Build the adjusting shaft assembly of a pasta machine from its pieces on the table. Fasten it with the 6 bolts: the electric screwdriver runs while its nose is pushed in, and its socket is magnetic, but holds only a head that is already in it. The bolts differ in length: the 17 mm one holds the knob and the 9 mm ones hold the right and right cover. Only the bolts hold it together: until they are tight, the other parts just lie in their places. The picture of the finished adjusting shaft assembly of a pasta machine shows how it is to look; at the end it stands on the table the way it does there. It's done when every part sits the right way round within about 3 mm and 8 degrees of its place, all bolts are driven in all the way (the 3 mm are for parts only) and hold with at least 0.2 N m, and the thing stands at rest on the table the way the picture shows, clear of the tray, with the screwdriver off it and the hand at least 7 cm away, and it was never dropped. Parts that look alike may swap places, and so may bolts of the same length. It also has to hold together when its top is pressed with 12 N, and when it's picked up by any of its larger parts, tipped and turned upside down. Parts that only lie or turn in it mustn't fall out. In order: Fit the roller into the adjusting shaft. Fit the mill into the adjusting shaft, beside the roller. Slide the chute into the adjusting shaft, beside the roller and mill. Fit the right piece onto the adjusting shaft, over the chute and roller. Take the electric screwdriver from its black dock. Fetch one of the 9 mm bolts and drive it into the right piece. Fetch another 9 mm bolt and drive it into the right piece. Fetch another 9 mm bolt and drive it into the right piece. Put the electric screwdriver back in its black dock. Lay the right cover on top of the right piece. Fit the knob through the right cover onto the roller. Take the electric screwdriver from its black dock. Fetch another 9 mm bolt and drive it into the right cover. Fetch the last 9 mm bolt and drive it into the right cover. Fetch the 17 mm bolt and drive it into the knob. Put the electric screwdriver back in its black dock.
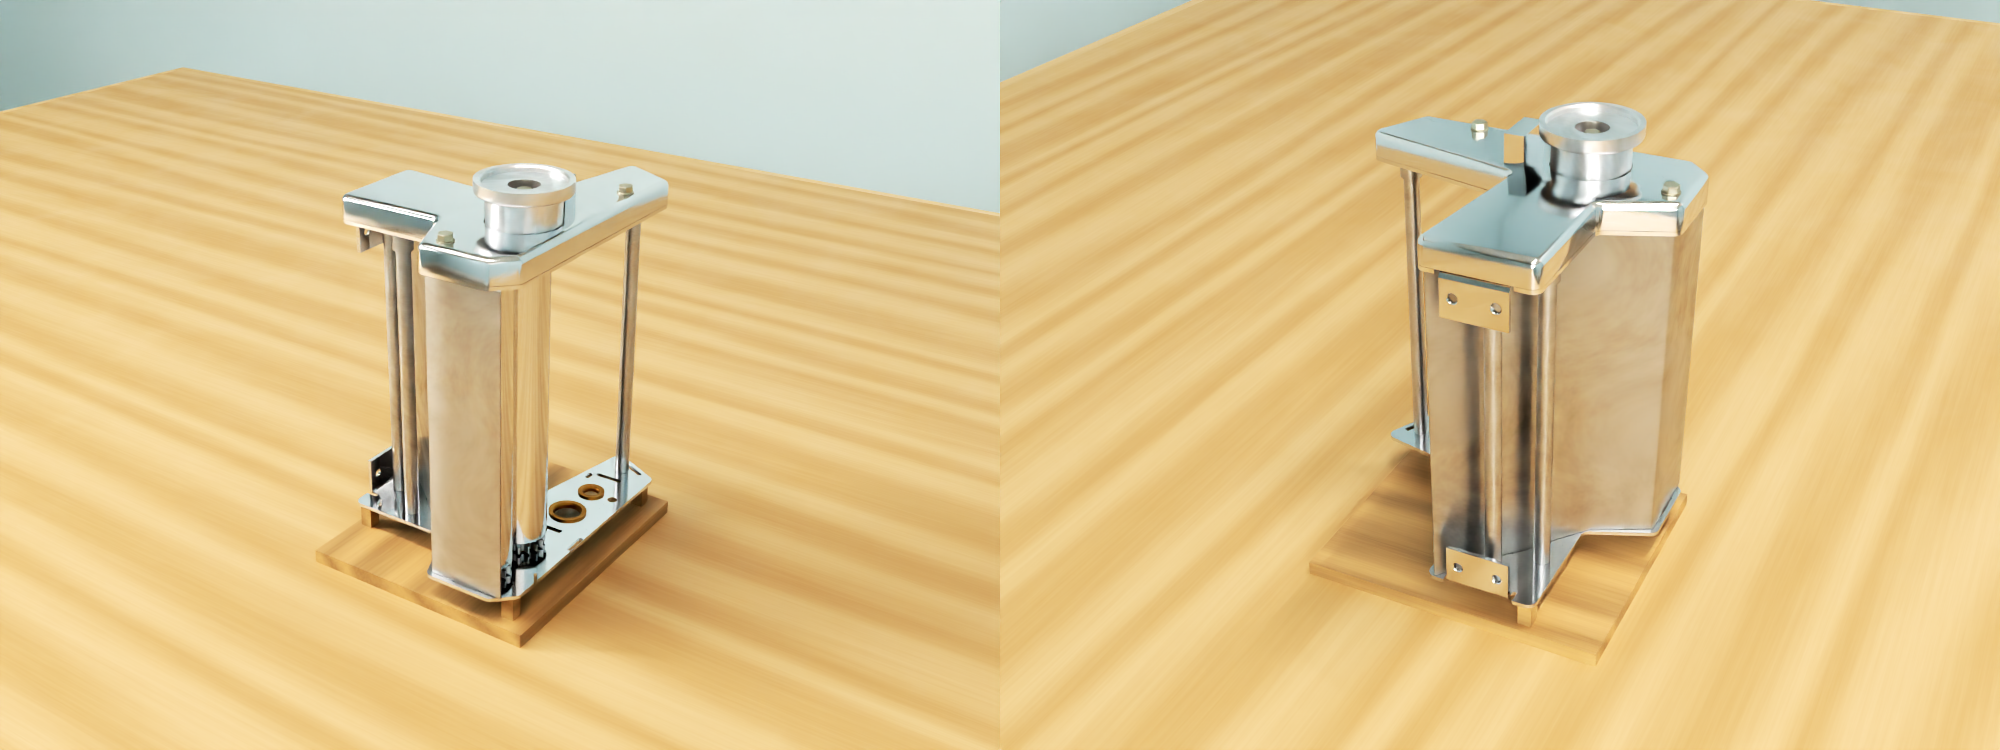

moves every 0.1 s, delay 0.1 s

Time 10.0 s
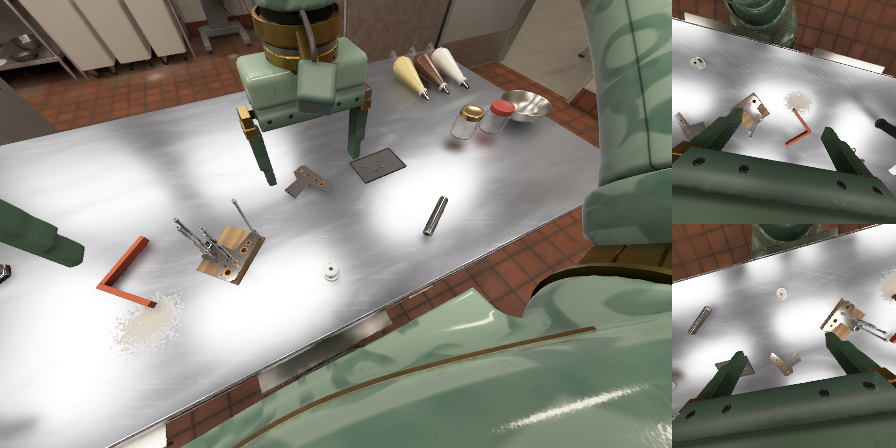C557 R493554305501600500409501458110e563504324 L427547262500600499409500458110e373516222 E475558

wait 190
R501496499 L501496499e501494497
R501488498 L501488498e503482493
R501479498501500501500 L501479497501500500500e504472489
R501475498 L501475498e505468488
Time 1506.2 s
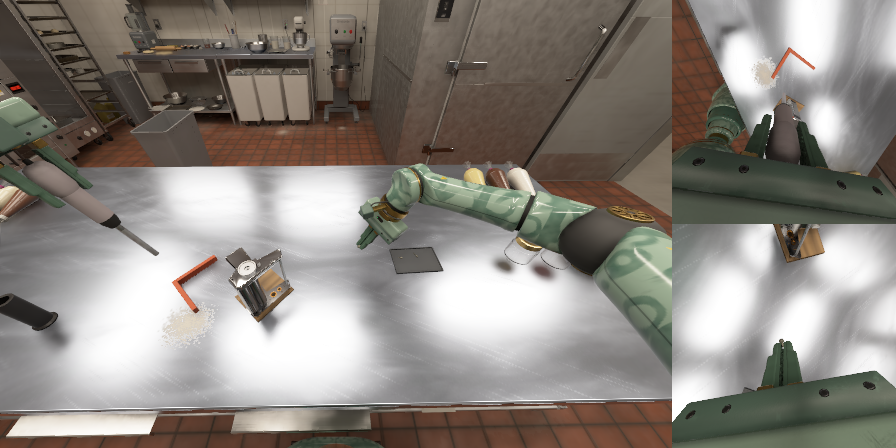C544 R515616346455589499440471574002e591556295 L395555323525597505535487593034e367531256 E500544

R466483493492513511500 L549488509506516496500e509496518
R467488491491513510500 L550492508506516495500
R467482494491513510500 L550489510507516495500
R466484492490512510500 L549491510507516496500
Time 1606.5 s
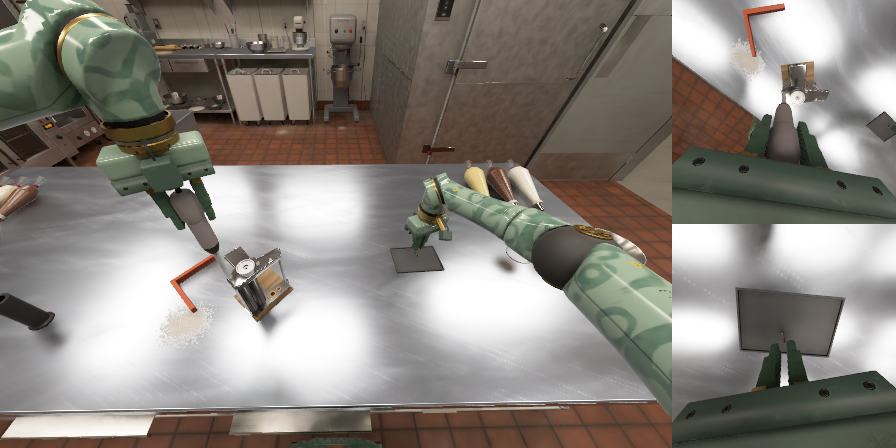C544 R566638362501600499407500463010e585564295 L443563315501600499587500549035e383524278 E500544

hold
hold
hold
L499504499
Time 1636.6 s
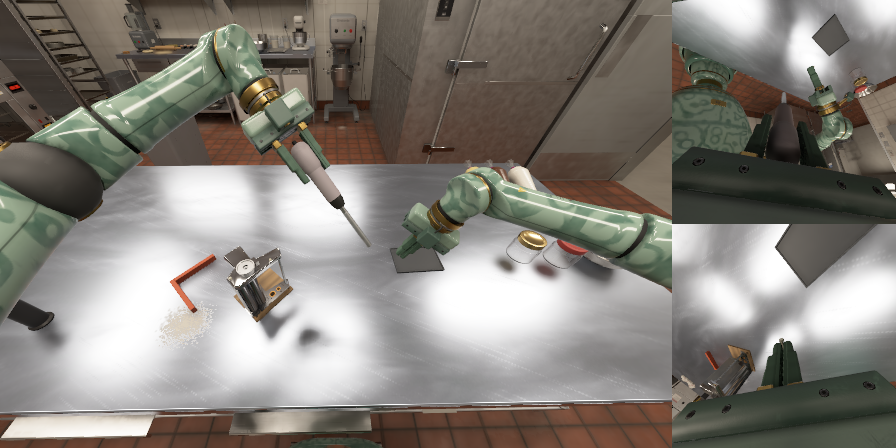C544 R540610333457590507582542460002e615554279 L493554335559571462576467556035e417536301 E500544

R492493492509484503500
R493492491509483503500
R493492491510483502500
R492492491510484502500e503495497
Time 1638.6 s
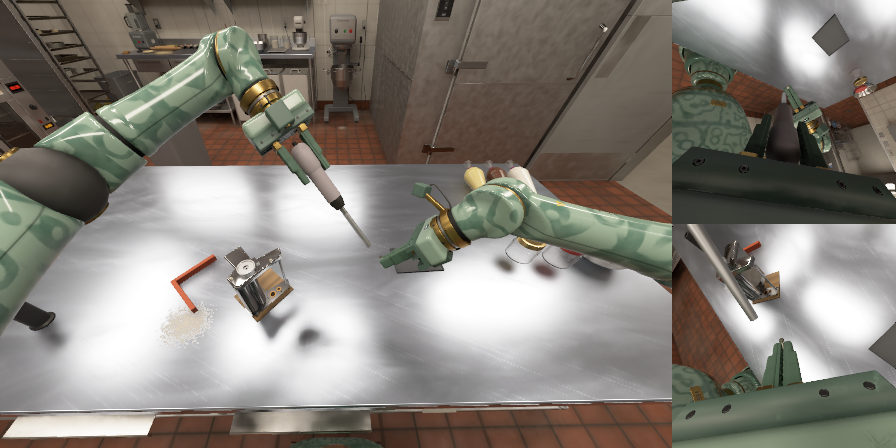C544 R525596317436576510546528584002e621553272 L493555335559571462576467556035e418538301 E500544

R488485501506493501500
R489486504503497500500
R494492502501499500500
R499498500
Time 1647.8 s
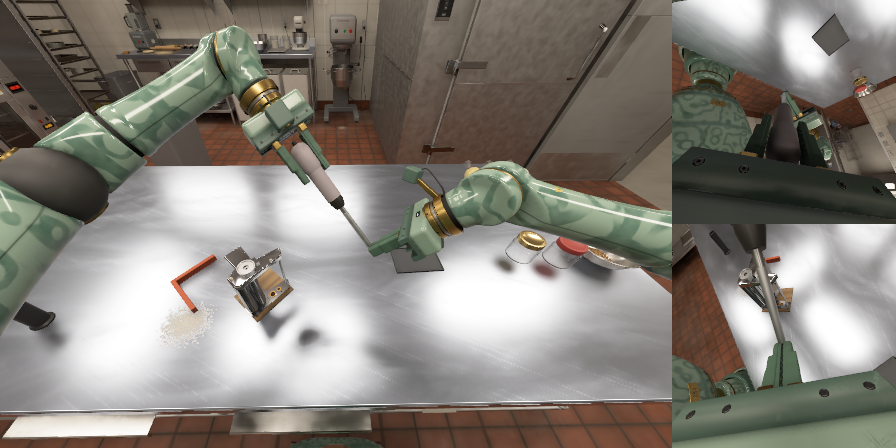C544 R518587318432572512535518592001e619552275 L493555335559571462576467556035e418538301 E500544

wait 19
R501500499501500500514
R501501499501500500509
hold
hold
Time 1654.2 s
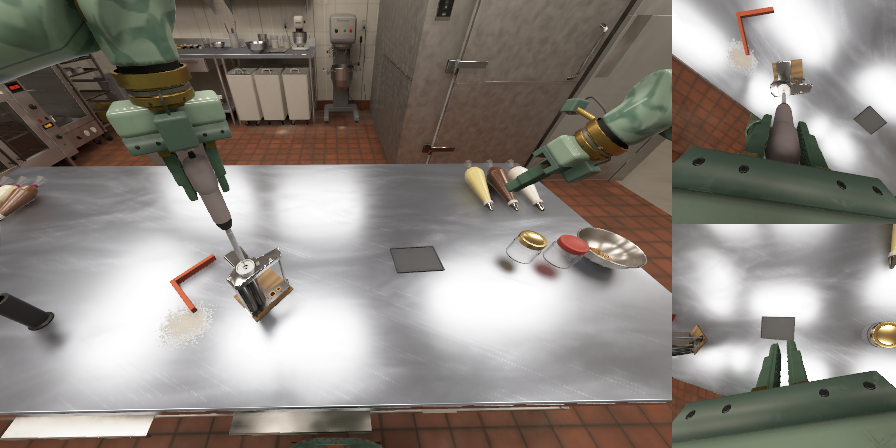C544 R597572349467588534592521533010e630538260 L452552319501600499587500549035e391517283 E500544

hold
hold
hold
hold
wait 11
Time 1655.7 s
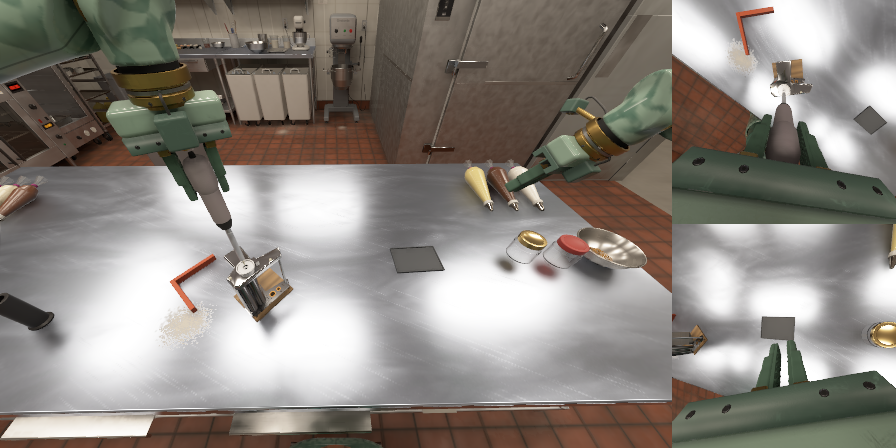C544 R597572349467588534592521533010e630538260 L452552319501600499587500549035e391517283 E500544

hold
hold
hold
hold
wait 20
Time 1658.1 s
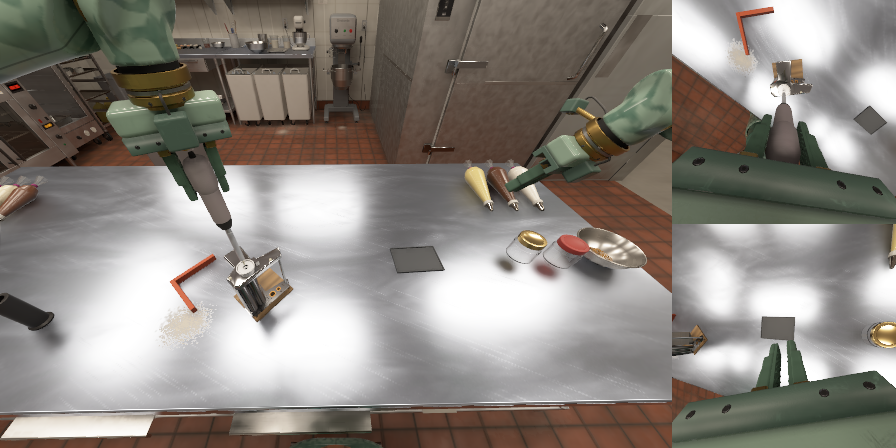C544 R597572349467588534592521533010e630538260 L452552319501600499587500549035e391517283 E500544

hold
hold
hold
hold
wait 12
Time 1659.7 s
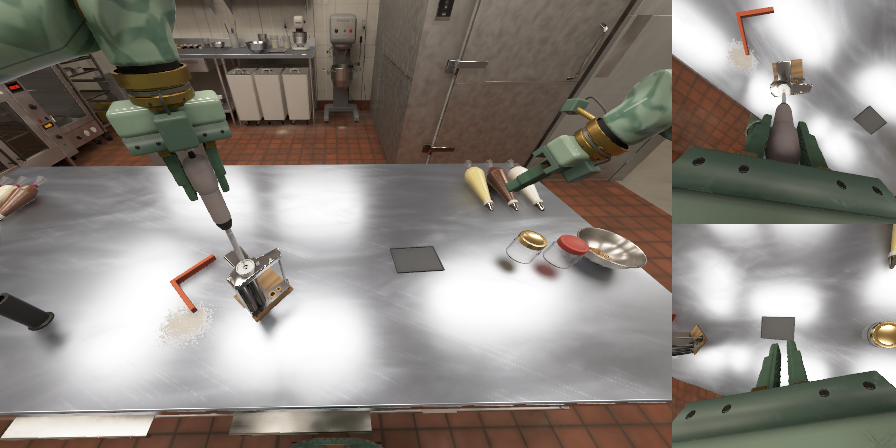C544 R597572349467588534592521533010e630538260 L452552319501600499587500549035e391517283 E500544

hold
hold
hold
hold
hold
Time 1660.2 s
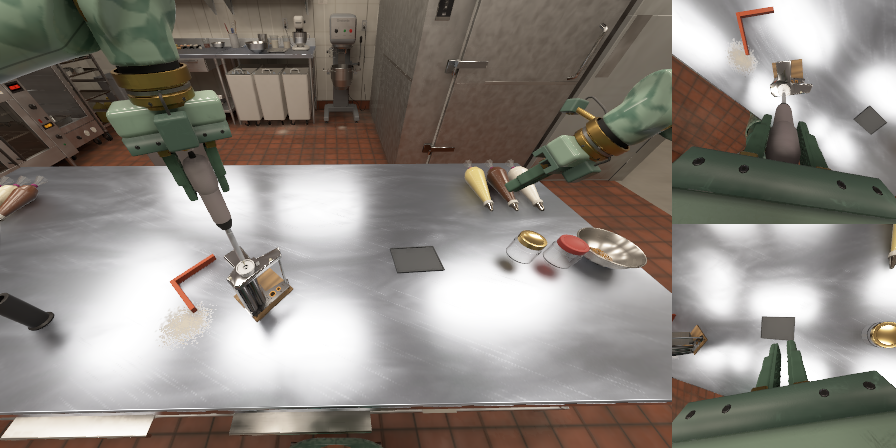C544 R597572349467588534592521533010e630538260 L452552319501600499587500549035e391517283 E500544

hold
hold
hold
hold
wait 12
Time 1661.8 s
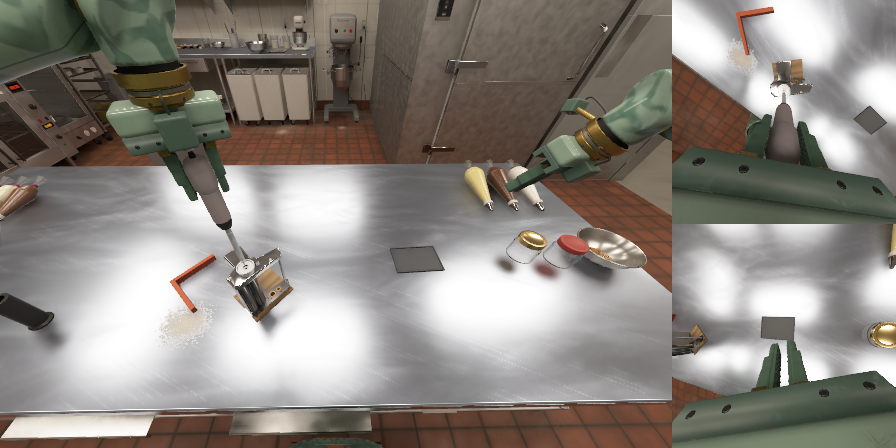C544 R597572349467588534592521533010e630538260 L452552319501600499587500549035e391517283 E500544

hold
hold
hold
hold
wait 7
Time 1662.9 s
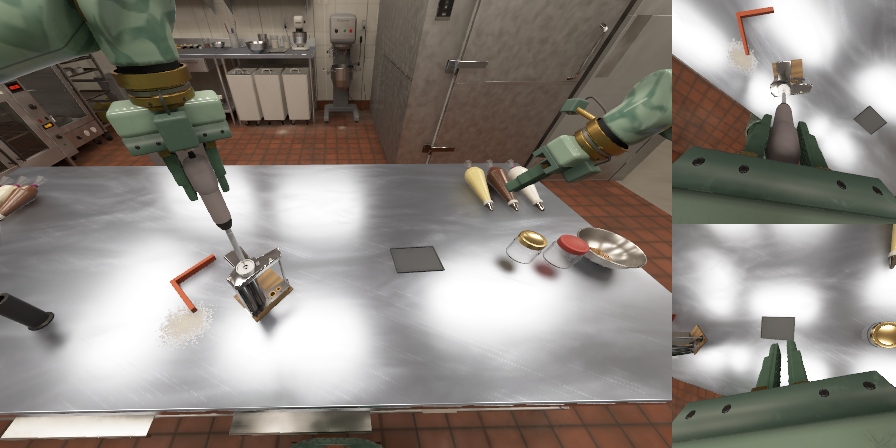C544 R597572349467588534592521533010e630538260 L452552319501600499587500549035e391517283 E500544

hold
hold
hold
hold
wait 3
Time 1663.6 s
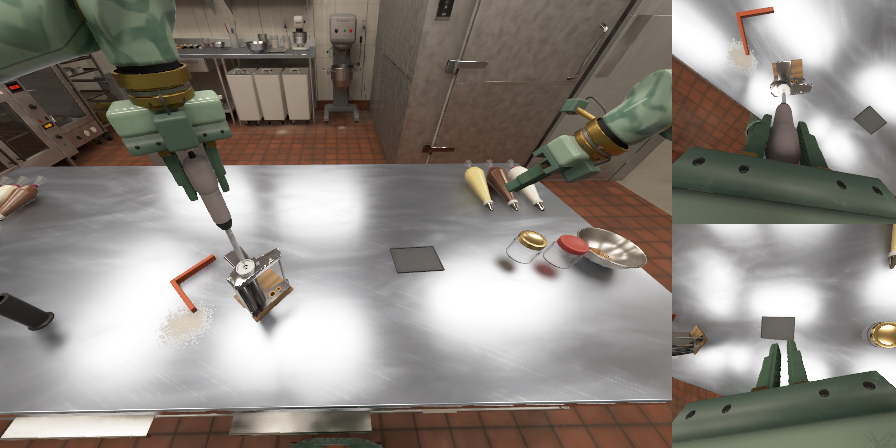C544 R597572349467588534592521533010e630538260 L452552319501600499587500549035e391517283 E500544

hold
hold
hold
hold
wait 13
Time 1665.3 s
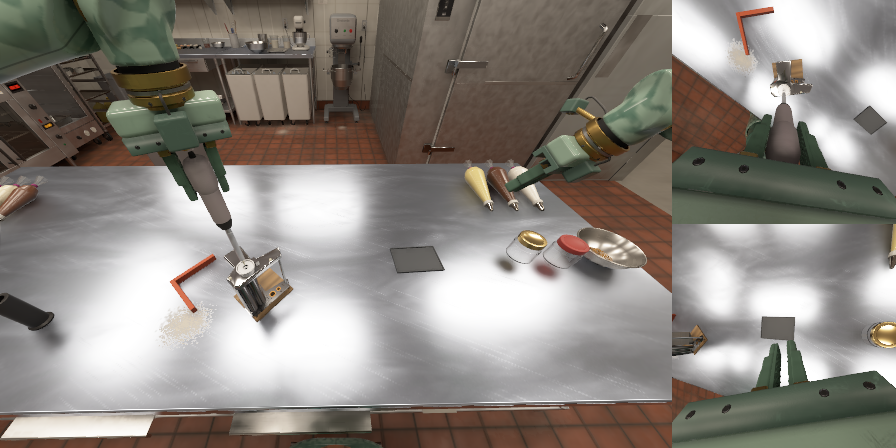C544 R597572349467588534592521533010e630538260 L452552319501600499587500549035e391517283 E500544

hold
hold
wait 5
L499500500
L498502500
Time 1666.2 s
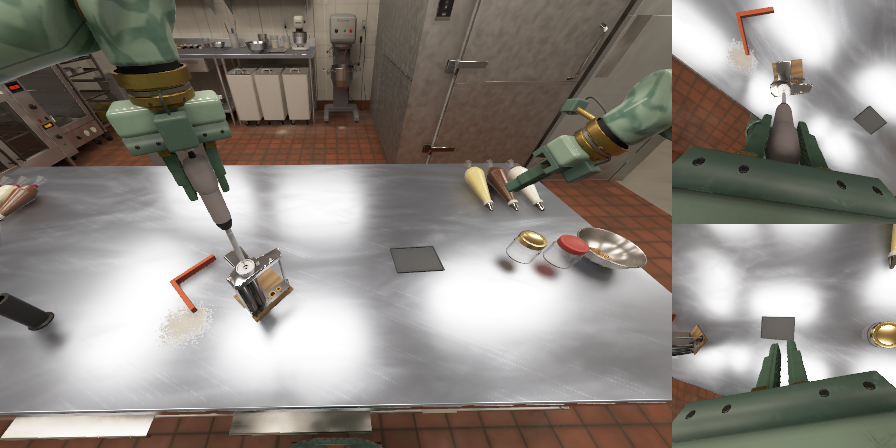C544 R597572349467588534592521533010e630538260 L452552319501600499587500549035e391517283 E500544

L499503500
L500503499
L500503499
L500504500
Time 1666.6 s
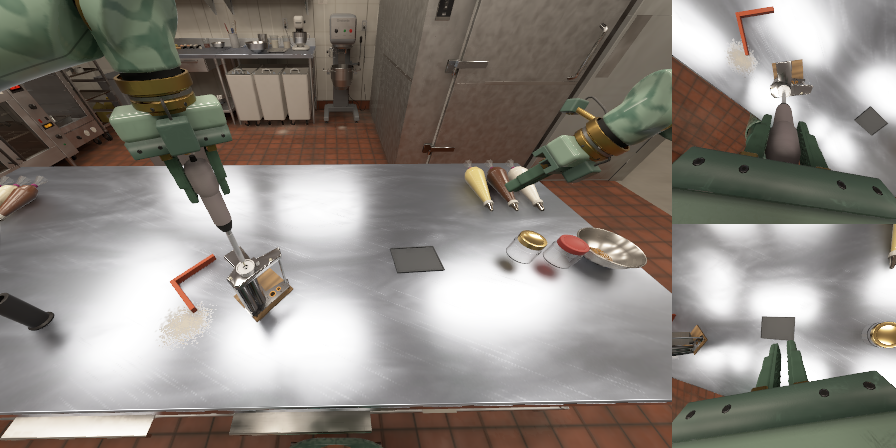C544 R597572349467588534592521533010e630538260 L451553320501600499587500549035e391518283 E500544

L499503500
L499503500
L500502500
L500502499
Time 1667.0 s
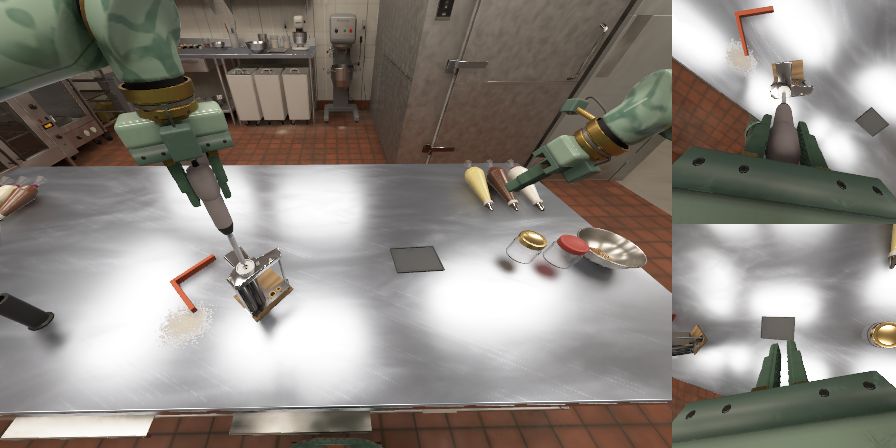C544 R597572349467588534592521533010e630538260 L451555320501600499587500549035e391519283 E500544

L500501499
L500501499
L500501499
hold
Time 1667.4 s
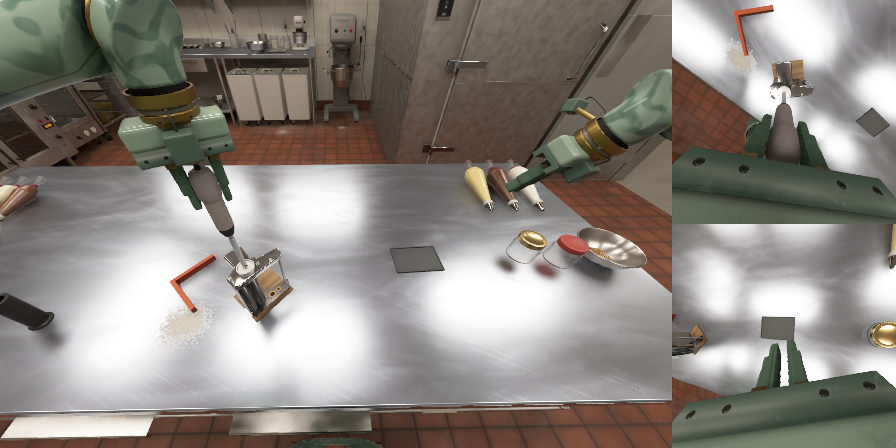C544 R597572349467588534592521533010e630538260 L451557320501600499587500549035e390520284 E500544

L499499499
hold
L500499499
hold
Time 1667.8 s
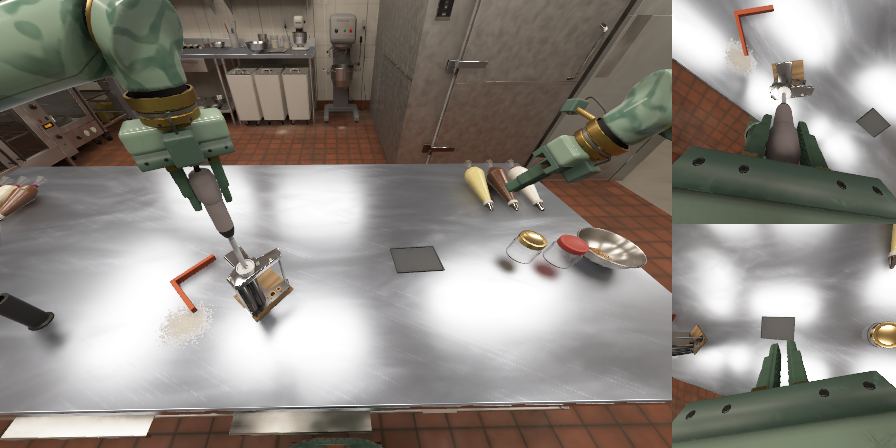C544 R597572349467588534592521533010e630538260 L451557320501600499587500549035e390520283 E500544

hold
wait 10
L500500499
L500501499
L499501500
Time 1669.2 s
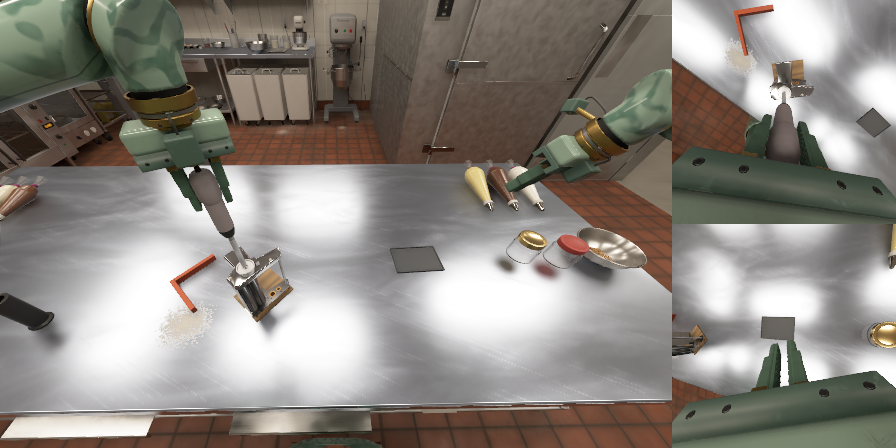C544 R597572349467588534592521533010e630538260 L451558320501600499587500549035e390520283 E500544

L499501500
L500502499
L500502499
L500501499
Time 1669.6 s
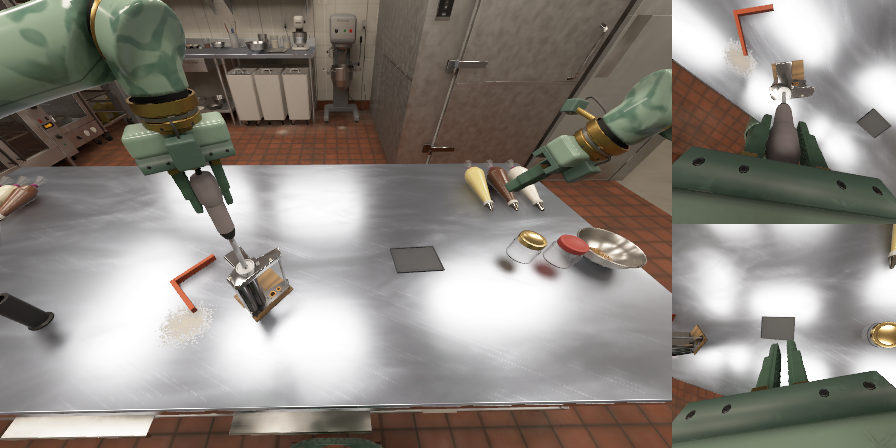C544 R597572349467588534592521533010e630538260 L451559320501600499587500549035e390521283 E500544

L500503499
L500504500
L500505500
L500505500
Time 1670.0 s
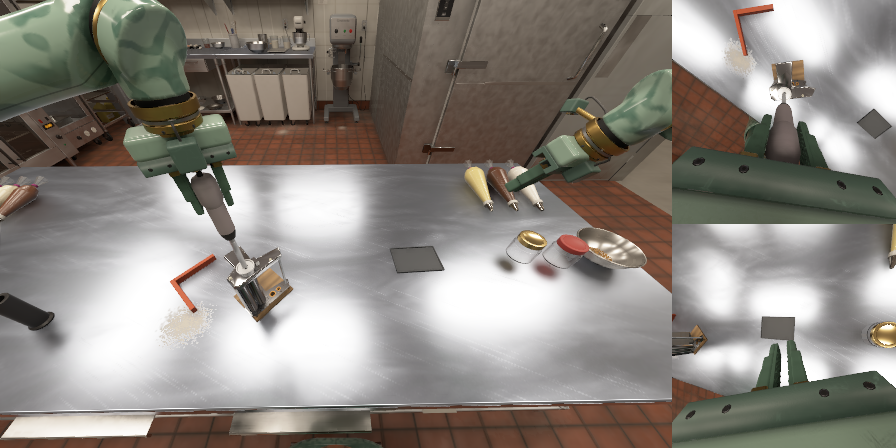C544 R597572349467588534592521533010e630538261 L451559320501600500587500549035e390521284 E500544

L500505500
L500505500
hold
hold
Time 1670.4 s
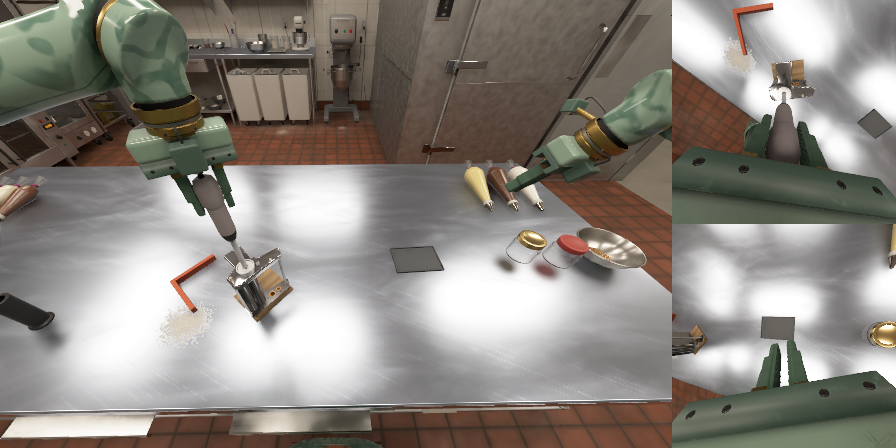C544 R597572349467588534592521533010e630538261 L451560320501600499587500549035e390522284 E500544

L500505500
hold
hold
hold
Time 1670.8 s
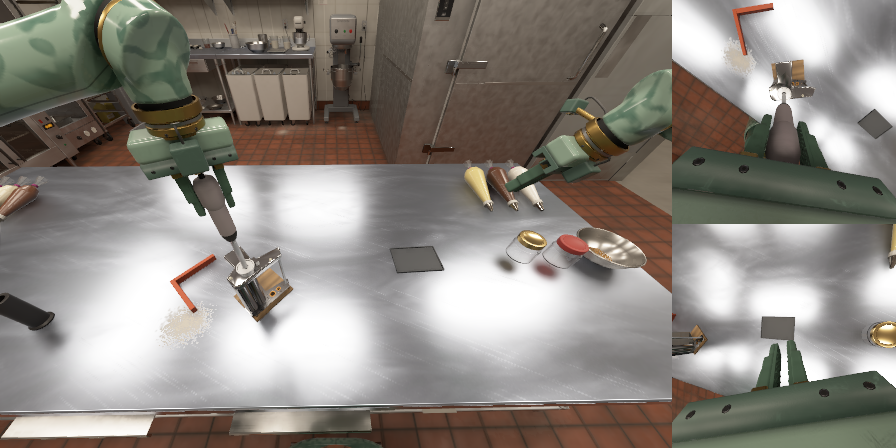C544 R597572349467588534592521533010e630538261 L451560320500600499587500549035e390522284 E500544

hold
hold
hold
hold
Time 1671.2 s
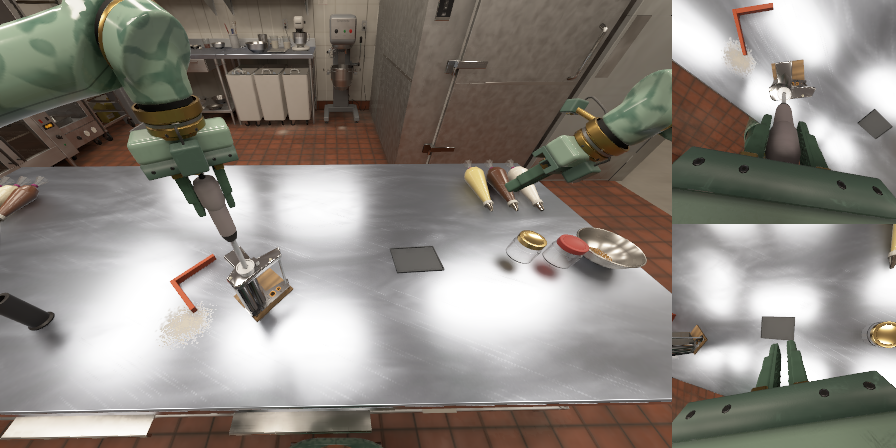C544 R597572349467588534592521533010e630538261 L451560320500600499587500549035e390522284 E500544

hold
L499505500
hold
L500505500
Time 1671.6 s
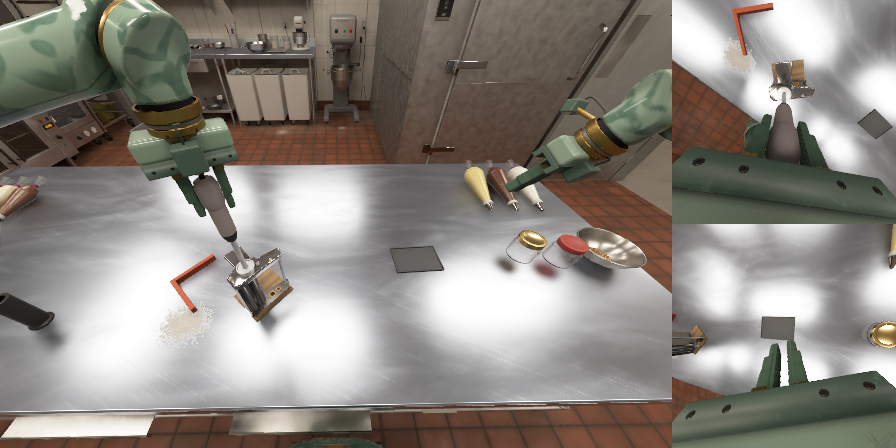C544 R597572349467588534592521533010e630538261 L451561320501600499587500549035e390522284 E500544

hold
L500505501
L499506500
hold
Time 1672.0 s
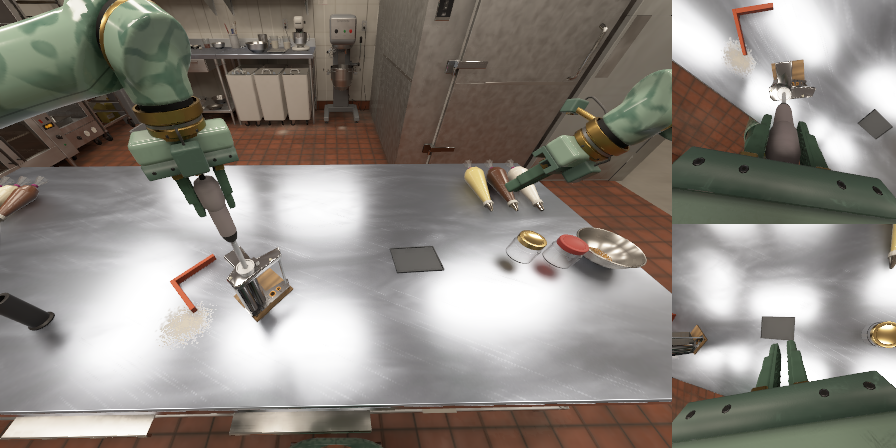C544 R597572349467588534592521533010e630538261 L451561320500600499587500549035e390522284 E500544

hold
hold
hold
hold
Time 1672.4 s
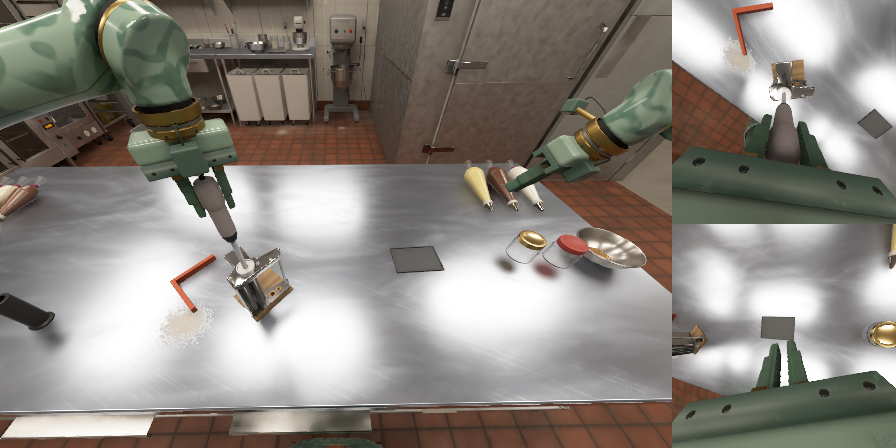C544 R597572349467588534592521533010e630538261 L451561320501600500587500549035e390522284 E500544

hold
hold
hold
L500505500
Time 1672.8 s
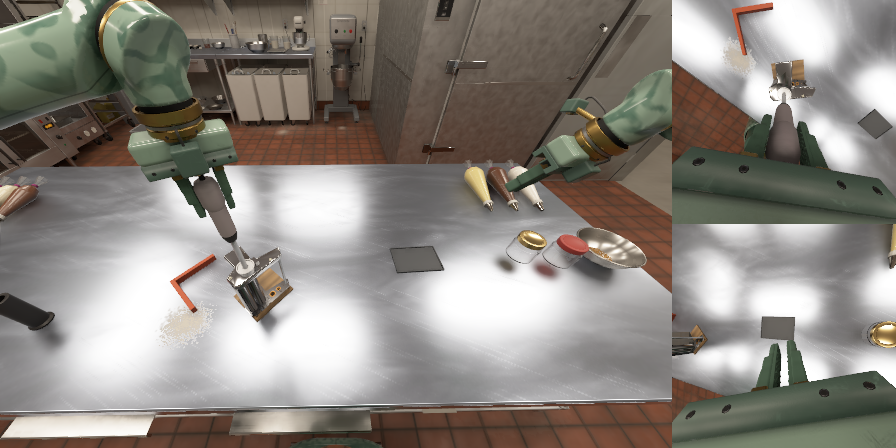C544 R597572349467588534592521533010e630538261 L451561320501600500587500549035e390522284 E500544

hold
L500506500
hold
hold
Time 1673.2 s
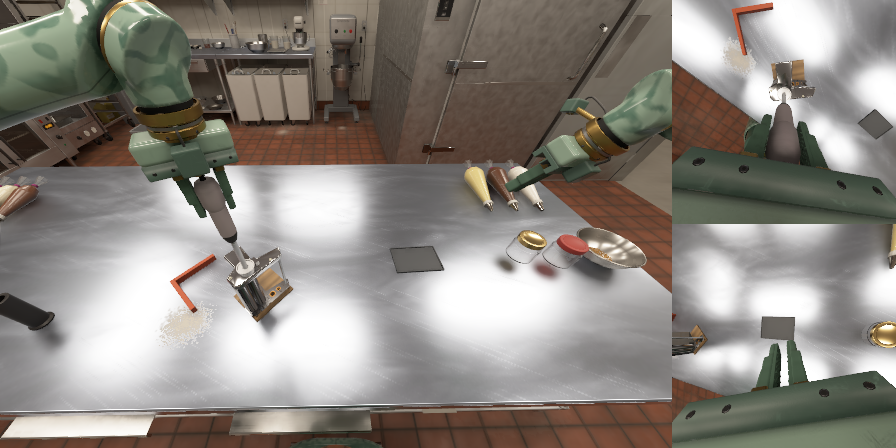C544 R597572349467588534592521533010e630538261 L451561320501600500587500549035e390522284 E500544

hold
hold
hold
hold
